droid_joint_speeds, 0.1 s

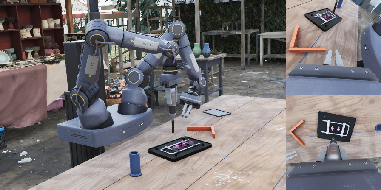R joints -6 32 31 93 -34 74 49, 438 -54 213, 0 0 -100, 1 -100 0, 35. L joints 19 32 -21 119 47 62 39, 348 211 71, 8 -81 -58, -93 -27 25, 10. Torso joints 454. Base. Camera 1277 -1398 583, -58 79 -21, 81 58 -6

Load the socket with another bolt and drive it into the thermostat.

[0.21, 0.08, -0.10, -0.03, -0.08, -0.13, -0.24, 1.00, -0.22, -0.19, -0.56, -0.20, -0.51, -0.06, 0.73, 0.91, 0.001, 0.000, 0.000, 0.00]
